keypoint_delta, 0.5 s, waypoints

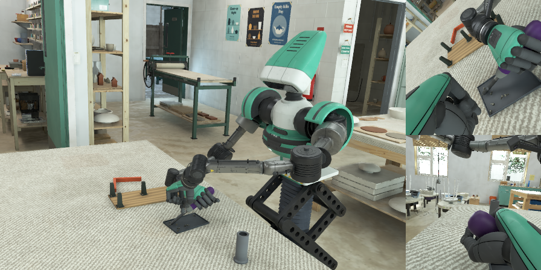R 81 633 1333, 73 67 -16, 27 -49 -83, 0, tips 36 62 103, 20 35 71, 5 36 68, -9 32 63, -22 31 60. L -43 590 1209, 0 100 0, 61 -1 -80, 0, tips 21 -44 81, 17 -47 124, 6 -43 74, -10 -40 66, -22 -39 60. Base. Camera 686, 1 25 97, 100 -5 0

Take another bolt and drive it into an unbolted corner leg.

R499501500502498500502498500t499503499i501510483m501509488r499511491l499511489 Lt500500500i500498501m500500500r500500500 B500500500
